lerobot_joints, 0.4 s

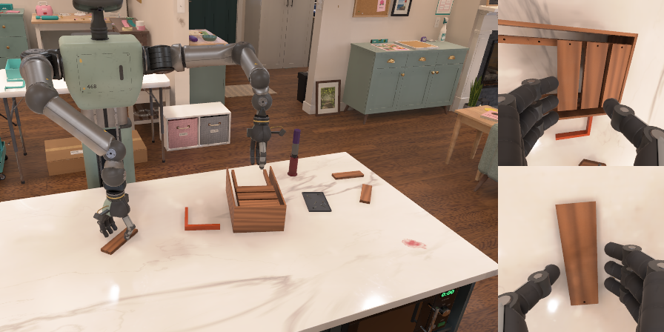R joints 90 2 -126 65 -58 15 -67, 591 -45 799, -1 -2 -100, -73 -69 2, 51, tips 0 -34 144, 23 35 147, 0 35 146, -23 35 146. L joints 115 70 -121 89 -69 8 -86, 566 497 983, 24 -7 -97, 94 -25 25, 51, tips 0 35 145, 23 -34 146, 0 -34 147, -23 -33 146. Torso joints 753. Base. Camera 1889 -147 1729, -81 37 -46, 39 92 5
{"right_j1.pos": 90.0, "right_j2.pos": 2.2, "right_j3.pos": -125.7, "right_j4.pos": 64.7, "right_j5.pos": -57.9, "right_j6.pos": 14.7, "right_j7.pos": -66.9, "right_grip.pos": 40, "right_thumb_x.pos": 0.0, "right_thumb_y.pos": -33.8, "right_thumb_z.pos": 144.2, "right_index_x.pos": 23.0, "right_index_y.pos": 34.9, "right_index_z.pos": 146.5, "right_middle_x.pos": 0.0, "right_middle_y.pos": 34.8, "right_middle_z.pos": 146.1, "right_ring_x.pos": -23.0, "right_ring_y.pos": 34.7, "right_ring_z.pos": 146.1, "left_j1.pos": 115.0, "left_j2.pos": 70.4, "left_j3.pos": -120.5, "left_j4.pos": 89.1, "left_j5.pos": -68.6, "left_j6.pos": 7.6, "left_j7.pos": -85.7, "left_grip.pos": 41, "left_thumb_x.pos": 0.0, "left_thumb_y.pos": 35.1, "left_thumb_z.pos": 144.9, "left_index_x.pos": 23.0, "left_index_y.pos": -33.7, "left_index_z.pos": 146.5, "left_middle_x.pos": 0.0, "left_middle_y.pos": -33.8, "left_middle_z.pos": 146.6, "left_ring_x.pos": -23.0, "left_ring_y.pos": -33.4, "left_ring_z.pos": 146.5, "t1.pos": 753.4, "forward.pos": 0.0, "left.pos": 0.0, "turn_left.pos": 0.0}

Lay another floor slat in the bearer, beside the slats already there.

{"right_j1.pos": 87.5, "right_j2.pos": 1.0, "right_j3.pos": -126.5, "right_j4.pos": 61.7, "right_j5.pos": -56.6, "right_j6.pos": 14.6, "right_j7.pos": -67.6, "right_grip.pos": 44, "right_thumb_x.pos": 0.0, "right_thumb_y.pos": -37.7, "right_thumb_z.pos": 144.7, "right_index_x.pos": 23.0, "right_index_y.pos": 35.9, "right_index_z.pos": 146.1, "right_middle_x.pos": 0.0, "right_middle_y.pos": 35.8, "right_middle_z.pos": 147.2, "right_ring_x.pos": -23.0, "right_ring_y.pos": 35.7, "right_ring_z.pos": 147.1, "left_j1.pos": 115.0, "left_j2.pos": 70.4, "left_j3.pos": -120.5, "left_j4.pos": 89.1, "left_j5.pos": -68.6, "left_j6.pos": 7.7, "left_j7.pos": -85.7, "left_grip.pos": 41, "left_thumb_x.pos": 0.0, "left_thumb_y.pos": 36.2, "left_thumb_z.pos": 145.0, "left_index_x.pos": 23.0, "left_index_y.pos": -34.1, "left_index_z.pos": 146.5, "left_middle_x.pos": 0.0, "left_middle_y.pos": -34.1, "left_middle_z.pos": 146.6, "left_ring_x.pos": -23.0, "left_ring_y.pos": -33.2, "left_ring_z.pos": 146.5, "t1.pos": 753.5, "forward.pos": 0.1, "left.pos": 0.0, "turn_left.pos": 0.0}
